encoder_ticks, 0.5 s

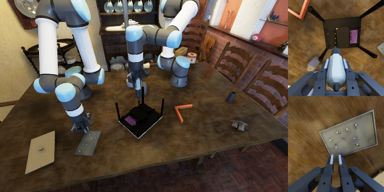R joints -7 3 135 138 90 120, 457 -334 817, -1 0 -100, 80 -60 -1, 10. L joints 42 1 104 104 91 -108, 336 0 1006, 0 2 -100, 50 -86 -2, 32. Camera 957 -89 1446, -74 15 -66, 20 98 0
1966,2079,3584,3614,3071,3412,10,2523,2064,3226,3232,3085,818,32

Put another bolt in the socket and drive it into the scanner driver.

1991,2119,3574,3639,3084,3491,10,2521,2064,3241,3248,3085,815,23
